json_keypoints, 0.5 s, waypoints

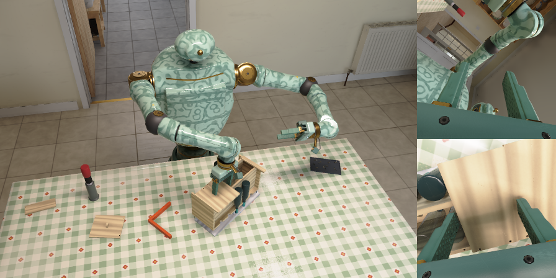R 549 34 191, 5 -9 -99, 57 -81 11, 75. L 436 310 331, 0 -100 0, 50 0 86, 44. Base. Camera 1484 -218 1318, -73 15 -67, 19 98 1
{"right": {"points": [542.8, 45.2, 310.0, 522.1, 72.9, 185.6, 576.6, -4.5, 195.7]}, "left": {"points": [436.0, 429.6, 331.4, 452.4, 309.6, 359.2, 420.2, 309.5, 303.7]}, "base": [0.0, 0.0, 0.000]}

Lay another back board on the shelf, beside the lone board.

{"right": {"points": [521.6, -23.6, 343.0, 495.1, 1.4, 219.1, 560.3, -67.4, 227.9]}, "left": {"points": [436.0, 429.5, 331.8, 452.4, 309.5, 359.3, 420.0, 309.5, 303.8]}, "base": [0.0, 0.2, 0.000]}
